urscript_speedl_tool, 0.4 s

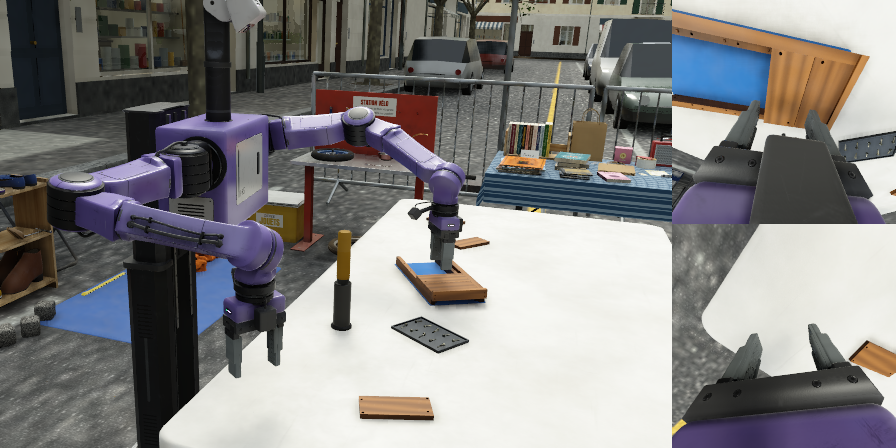R -122 545 1009, 0 100 0, 81 0 59, 66. L 289 547 1588, 0 100 -1, 21 -1 -98, 66. Base. Camera 1392, 1 28 96, 100 -3 0

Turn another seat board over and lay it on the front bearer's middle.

speedl(in_tool([0.000, 0.000, 0.000, 0.00, 0.00, 0.00]), a=5) # right
rq_move(76) # right
speedl(in_tool([-0.001, 0.000, -0.003, 0.00, 0.00, -0.01]), a=5) # left
rq_move(76) # left
set_base([0.000, 0.000, 0.000])
